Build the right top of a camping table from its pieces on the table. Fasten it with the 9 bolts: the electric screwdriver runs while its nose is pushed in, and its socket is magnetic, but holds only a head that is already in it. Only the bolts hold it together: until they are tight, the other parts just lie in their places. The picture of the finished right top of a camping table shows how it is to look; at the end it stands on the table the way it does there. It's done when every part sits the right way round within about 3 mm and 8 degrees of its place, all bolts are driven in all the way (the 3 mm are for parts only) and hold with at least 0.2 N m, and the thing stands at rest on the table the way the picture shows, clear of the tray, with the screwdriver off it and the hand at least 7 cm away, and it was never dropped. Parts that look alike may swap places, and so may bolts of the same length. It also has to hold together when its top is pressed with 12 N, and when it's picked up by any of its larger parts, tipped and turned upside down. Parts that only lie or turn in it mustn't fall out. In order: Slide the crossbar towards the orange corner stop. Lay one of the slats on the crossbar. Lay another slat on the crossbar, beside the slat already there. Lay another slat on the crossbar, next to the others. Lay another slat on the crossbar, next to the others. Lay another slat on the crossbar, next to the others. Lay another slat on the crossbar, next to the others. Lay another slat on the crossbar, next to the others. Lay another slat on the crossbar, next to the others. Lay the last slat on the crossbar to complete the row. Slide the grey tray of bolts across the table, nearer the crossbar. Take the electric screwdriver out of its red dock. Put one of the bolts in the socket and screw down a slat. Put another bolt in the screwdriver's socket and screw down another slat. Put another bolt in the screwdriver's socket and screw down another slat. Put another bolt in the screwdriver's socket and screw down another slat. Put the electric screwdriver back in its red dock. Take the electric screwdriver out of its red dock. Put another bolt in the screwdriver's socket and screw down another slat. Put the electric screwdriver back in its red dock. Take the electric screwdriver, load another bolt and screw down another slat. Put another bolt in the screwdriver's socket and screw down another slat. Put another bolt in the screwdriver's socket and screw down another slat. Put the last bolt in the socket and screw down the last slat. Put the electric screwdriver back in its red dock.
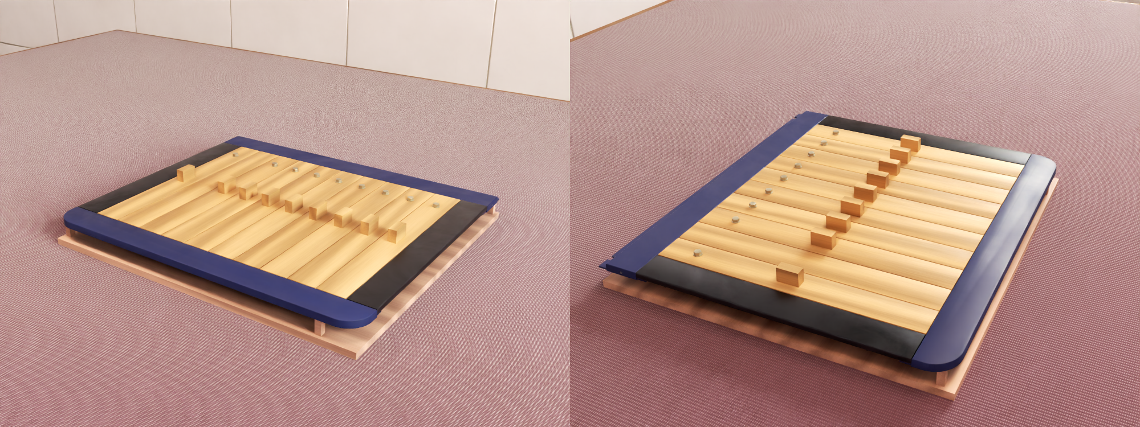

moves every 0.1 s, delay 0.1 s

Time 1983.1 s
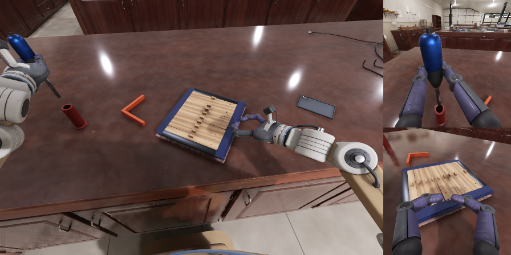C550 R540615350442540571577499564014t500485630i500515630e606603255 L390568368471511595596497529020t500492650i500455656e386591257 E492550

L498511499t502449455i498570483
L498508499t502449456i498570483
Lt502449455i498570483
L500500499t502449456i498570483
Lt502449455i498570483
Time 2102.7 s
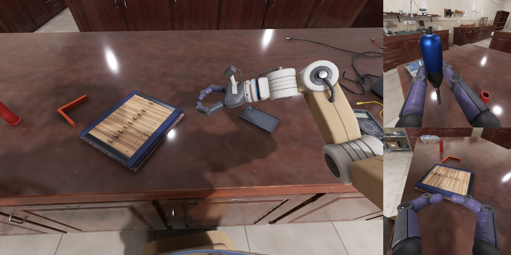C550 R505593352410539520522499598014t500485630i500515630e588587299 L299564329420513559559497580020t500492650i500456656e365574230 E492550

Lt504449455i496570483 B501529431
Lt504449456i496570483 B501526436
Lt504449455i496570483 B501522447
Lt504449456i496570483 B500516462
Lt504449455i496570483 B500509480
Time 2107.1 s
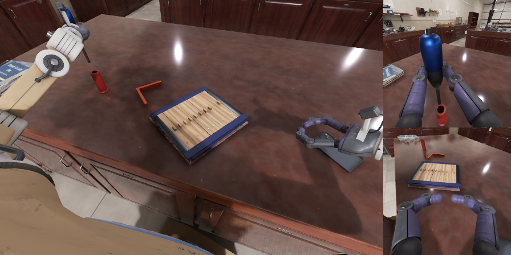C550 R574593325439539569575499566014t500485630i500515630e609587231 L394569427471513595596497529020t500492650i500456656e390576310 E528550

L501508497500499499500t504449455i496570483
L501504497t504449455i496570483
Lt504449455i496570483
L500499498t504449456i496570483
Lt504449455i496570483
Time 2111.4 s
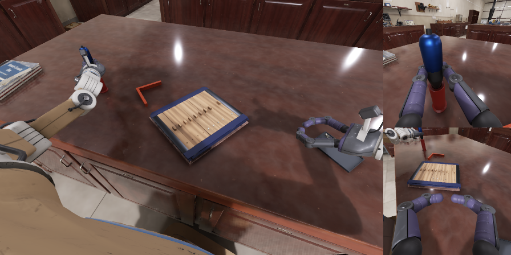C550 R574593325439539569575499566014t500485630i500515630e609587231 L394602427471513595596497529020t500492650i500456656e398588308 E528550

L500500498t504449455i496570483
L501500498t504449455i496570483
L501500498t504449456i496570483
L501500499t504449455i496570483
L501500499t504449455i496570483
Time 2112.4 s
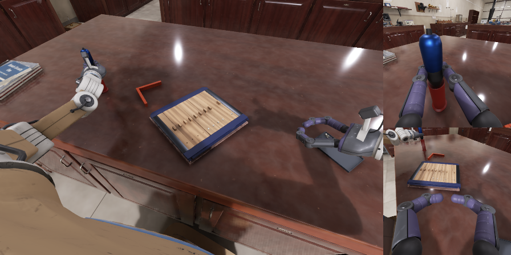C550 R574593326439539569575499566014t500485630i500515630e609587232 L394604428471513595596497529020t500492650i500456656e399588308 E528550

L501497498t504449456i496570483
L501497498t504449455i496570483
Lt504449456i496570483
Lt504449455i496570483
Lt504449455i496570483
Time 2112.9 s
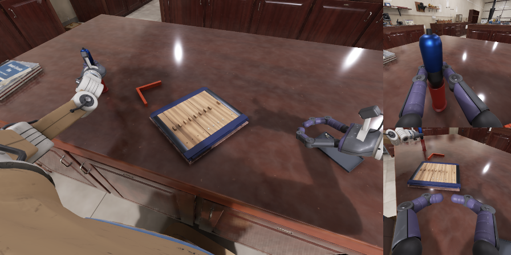C550 R574593326439539569575499566014t500485630i500515630e609587232 L394604427471513595596497529020t500492650i500456656e399588308 E528550

Lt504449455i496570483
Lt504449455i496570483
Lt504449455i496570483
Lt504449455i496570483
Lt504449455i496570483
Lt500479489i500525501
Lt500497499i500514501
L500498498t500530506i500493498
Lt500563503i500477492
Lt500573495i500473490
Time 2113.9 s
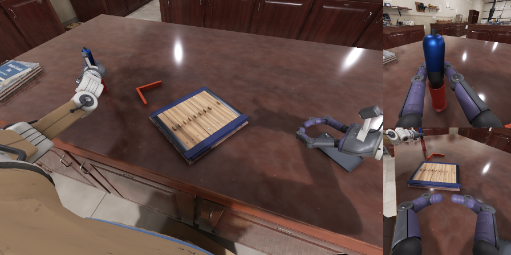C550 R574593326439539569575499566014t500485630i500515630e609587232 L394603427471513595596497529039t500507655i500452656e399588308 E528550

Lt500554491
Lt500526491
Lt500510495
hold
hold
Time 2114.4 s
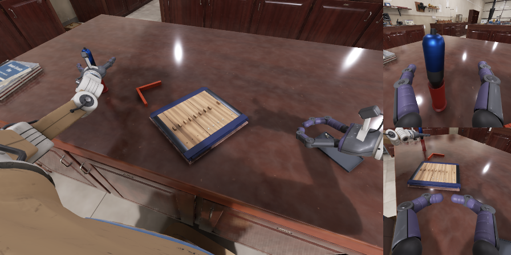C550 R573593326439539569575499566014t500485630i500515630e608587232 L394604427471513595596497529126t500574646i500426647e399588308 E528550

L501498497
L503497493
L504497486
L506497479
L508497473
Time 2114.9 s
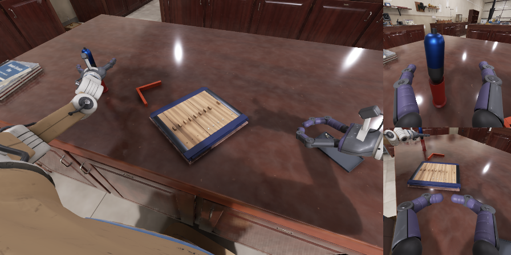C550 R573593326439539569575499566014t500485630i500515630e608587232 L395604424471514595596497529126t500575646i500426646e397589306 E528550

L510496469
L510494468
L508489471e488497486
L507485477
L505485485
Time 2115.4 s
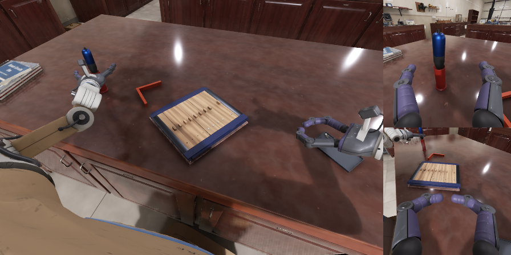C550 R574593326439539569575499566014t500485630i500515630e608587232 L400600408472514595596497529126t500575646i500426646e389589295 E528550

L503487490
hold
L500496498
L500497499
L500497499500500499500
hold
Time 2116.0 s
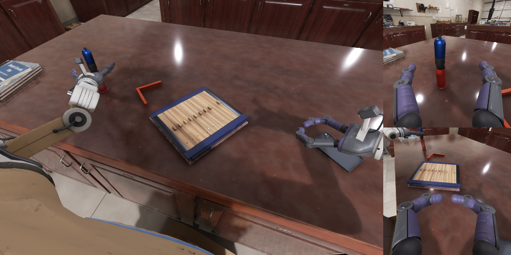C550 R574593326439539569575499566014t500485630i500515630e608587232 L401597406471514595596497529126t500575646i500426646e387588294 E528550

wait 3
L501498498
hold
hold
L502498497501503502500
L504497495501507504500
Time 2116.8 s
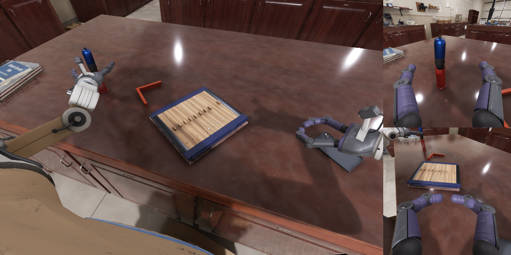C550 R574593326439539569575499566014t500485630i500515630e608587232 L401597406472514595596496529126t500575646i500426646e387588294 E528550

L507495491502513507500
L510493488503519510500e472470488
L513493486503525514500
L517492485504529516500
L519491484506531517500
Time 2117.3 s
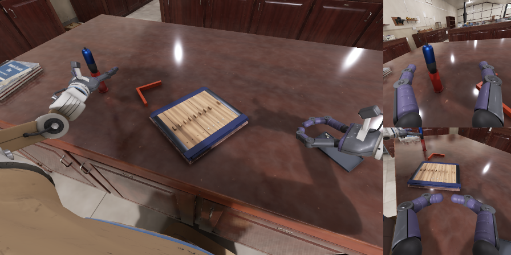C550 R574593326439539569575499566014t500485630i500515630e609587232 L406595402501507600599513498126t500575646i500426646e377576289 E528550

L519491484507532517500
L519491484509532518500
L518491484511531518500e497486503
L517490485512530518500
L516491486513528518500
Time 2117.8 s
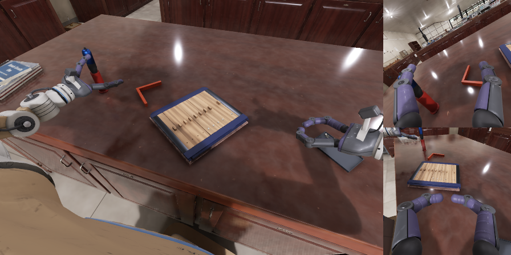C550 R574593326439539569575499566014t500485630i500515630e609587232 L418591393557502582571549449126t500575646i500426646e370560289 E528550

L517491487514528518500
L518490487515528517500
L518489486515527518500
L517489486516526518500
L518489486516525518500
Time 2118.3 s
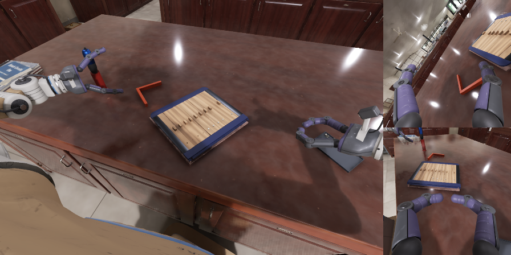C550 R574593326439539569575499566014t500485630i500515630e609587232 L427588387586508551528576442126t500575646i500426646e372554297 E528550

L518488487516525518500
L518488486516524519500
L519486484517525520500e510470518
L522487482517526522500
L523486482517526524500
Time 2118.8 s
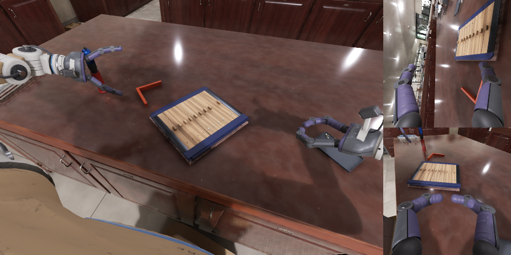C550 R574592325439539569575499566014t500485630i500515630e609586232 L438582380594533511472591471126t500575646i500426646e379538310 E528550

L525487481516525526500
L525487482516524527500
L525487481516523529500e541434510
L525487482514520530500
L523487482512516532500
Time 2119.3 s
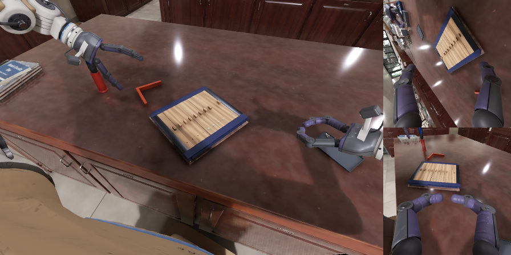C550 R574593326439539569575499566014t500485630i500515630e609587232 L451578370567574492428567516126t500575646i500426646e397506315 E528550

L522490484511513533500
L521491486508508531500e553464494
L520492487506504529500e533487502
L517492488505501526500e524502512
L514493489503499523500e524511521
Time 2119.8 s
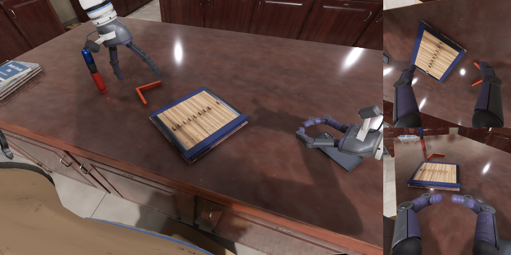C550 R573593326439539569575499566014t500485630i500515630e608587232 L461575364519598499408518534126t500575646i500426646e418490314 E528550

L511495491502498517500e522515522
L507496493501498511500e518514518
L503497495500499506500
hold
hold
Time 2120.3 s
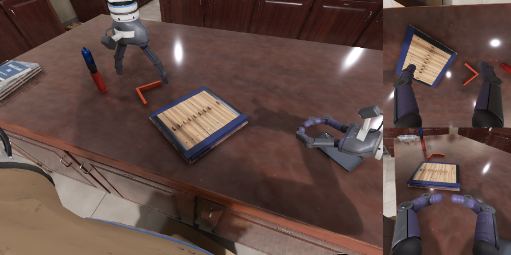C550 R573593326439539569575499566014t500485630i500515630e608587232 L464573361500600501405500532126t500575646i500426646e424494320 E528550

hold
hold
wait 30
B500502501
B499511503
B496525508
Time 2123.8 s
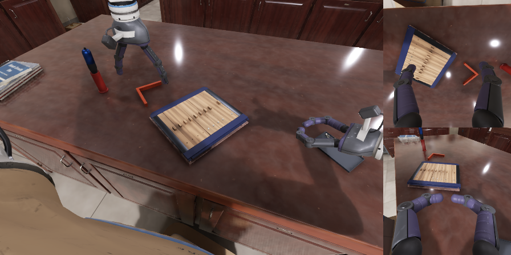C550 R573593326439539569575500566014t500485630i500515630e607587232 L463573361500600501405500532126t500575646i500426646e424494321 E528550

B494539513
B492550516
B492556518
B492556518
B492553517
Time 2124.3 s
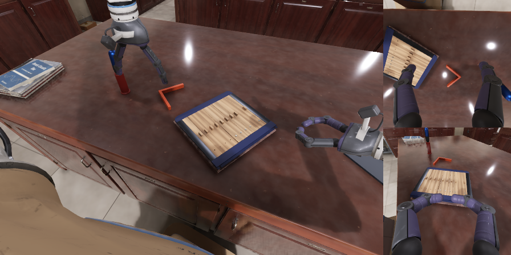C550 R573592326439539569575499566014t500485630i500515630e611587230 L463574361500600501405500532126t500575646i500426646e428494319 E528550

B493543514
B495529510
B498514505
B499512504
B499522507
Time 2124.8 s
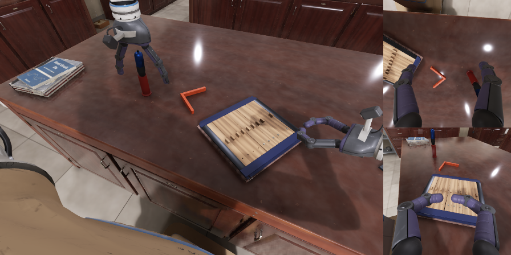C550 R574593325439539569575500566014t500485630i500515630e608587232 L464573361500600501405500532126t500575646i500426646e425494321 E528550

B498536511
B498548515
B497556518
B497557518
B497553517
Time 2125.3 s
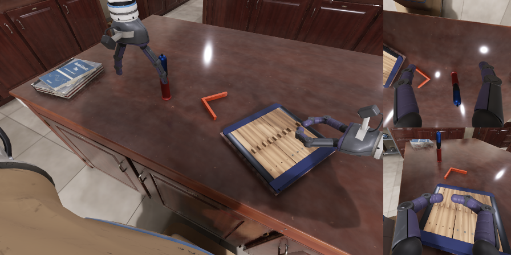C550 R573593326439539569575499566014t500485630i500515630e611587230 L463574361500600501405500532126t500575646i500426646e428494319 E528550

B497544514
B498532510
B499517505
hold
hold
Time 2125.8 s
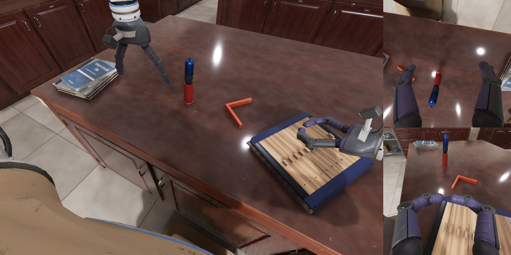C550 R574593325439539569575499566014t500485630i500515630e609587231 L464573361500600501405500532126t500575646i500426646e426494320 E528550

hold
hold
hold
hold
hold
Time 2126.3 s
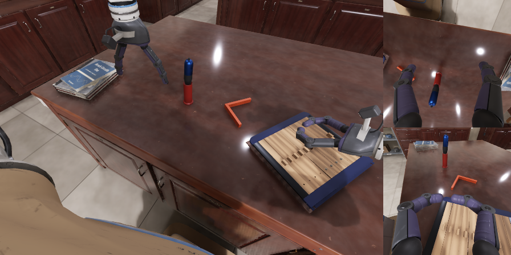C550 R573593326439539569575499566014t500485630i500515630e608587232 L464574361500600501405500532126t500575646i500426646e425494320 E528550

hold
hold
hold
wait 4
R498499499501499499500
R495499499503496496500e504495501
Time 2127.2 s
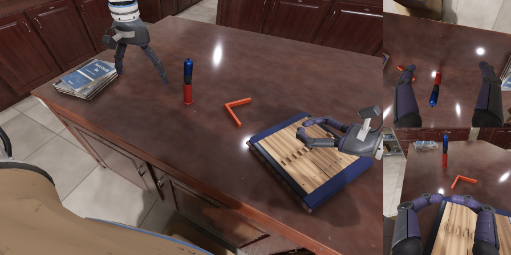C550 R573593326439539569575499566014t500485630i500515630e608587232 L464573361500600501405500532126t500575646i500426646e425494320 E528550

R490501499505492493500t500501499i500499499e508490501
R485502498509487489500t500503498i500495498e510485503
R479504497513482484500t500505497i500492496e511481506
R474506496517476479500t500505497i500491496
R472508495519472477500t500498502i500502502
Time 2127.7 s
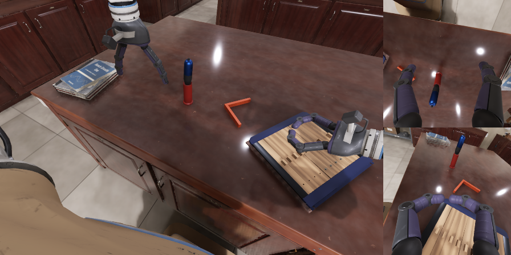C550 R566595325433542561556475579004t500489628i500510628e612581232 L464574361500600501405500532126t500575646i500426646e425494320 E528550

R471508494522468475500
R473508493524466474500e501472522
R477508491525465475500i500503501
R483508489525465476500
R488508488524465478500
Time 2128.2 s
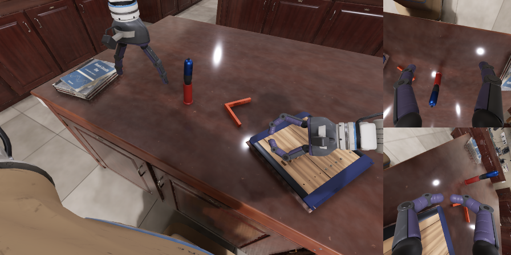C550 R552600322425555538486431571011t500486630i500513630e612570242 L464573361500600501405500532126t500575646i500426646e425494320 E528550

R494508488523466479500e496473517
R498507489523466480500e497469515
R504508489523464481500
R511509488523462481500
R517509488524459480500
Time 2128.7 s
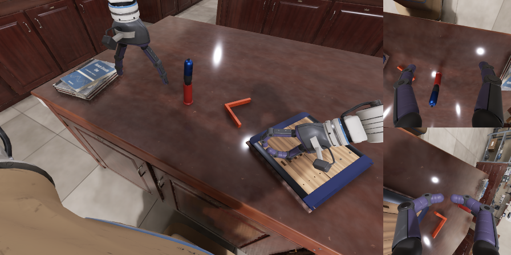C550 R552606316432572515428431503011t500486630i500514630e610554251 L464574361500600501405500532126t500575646i500426646e425494320 E528550

R523509489524458481500e494466511
R528509490522458482500
R533508491520460483500
R537508492518461484500
R542509493516461485500
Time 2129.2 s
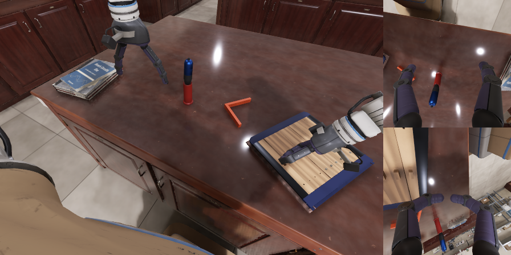C550 R565611311449586503434463434011t500486630i500514630e608542254 L464573361500600501405500532126t500575646i500426646e425494320 E528550

R544508494515461485500
R545508495513463486500
R546508496512464486500
R549508497510464486500
R549508498509465487500
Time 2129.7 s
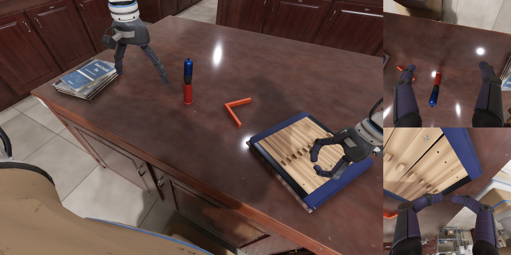C550 R592616309474597498493496400011t500486630i500514630e604532257 L464573361500600501405500532126t500575646i500426646e425494320 E528550

R548508498507466487500
R545507499506469488500e492505507
R541508499505473489500
R536511499503476490500e494516506
R528513499502481491500e494520507 Le504502501
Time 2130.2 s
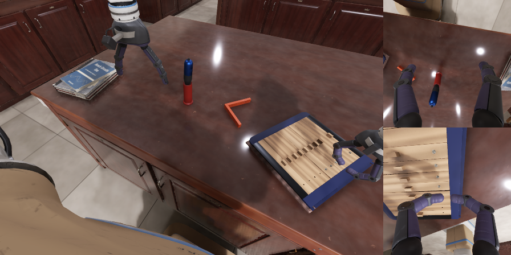C550 R614621309493600498541501409011t500486630i500514630e602532258 L464574361500600501405500532126t500575646i500426646e425494320 E528550

R521516498502485493500
R512513499502491496500
R505514497e495517504
R501507498
R499505497
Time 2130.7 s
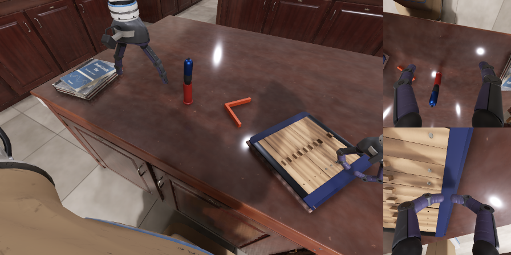C550 R622628309501600500558499418011t500486630i500514630e601539260 L463573361500600501405500532126t500575646i500426646e425494320 E528550

hold
hold
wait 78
R499498498
R499495498
R499492498
